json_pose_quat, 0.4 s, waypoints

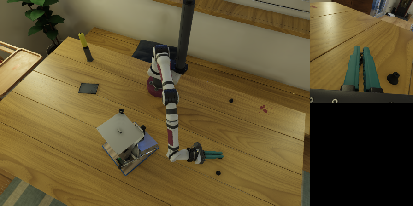R 305 458 42, -47 85 -22, 86 50 11, 6. Camera 768 315 1054, -51 -23 -83, -41 91 -1
{"arm": {"position": [0.305, 0.458, 0.042], "rotation": [0.518, -0.360, -0.694, -0.347], "gripper": 0.006}}

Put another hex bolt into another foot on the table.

{"arm": {"position": [0.304, 0.459, 0.032], "gripper": 0.000}}
